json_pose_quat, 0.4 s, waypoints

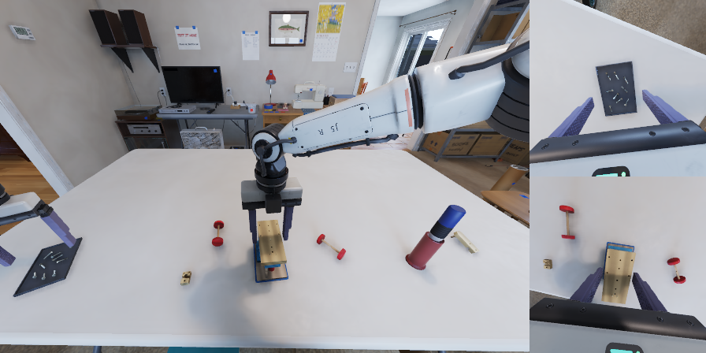R 466 -14 107, -1 0 -100, 11 -99 0, 70. L 457 615 59, 0 0 -100, -46 89 -1, 114. Base. Camera 159 0 490, 84 0 -54, 0 -100 0
{"right": {"position": [0.466, -0.014, 0.107], "rotation": [0.000, 0.998, 0.056, -0.004], "gripper": 0.070}, "left": {"position": [0.457, 0.615, 0.059], "rotation": [0.002, -0.237, 0.971, -0.002], "gripper": 0.114}, "base": [0.000, 0.000, 0.000]}

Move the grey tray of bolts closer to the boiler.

{"right": {"position": [0.467, -0.013, 0.110], "rotation": [0.000, 0.998, 0.055, -0.003], "gripper": 0.074}}
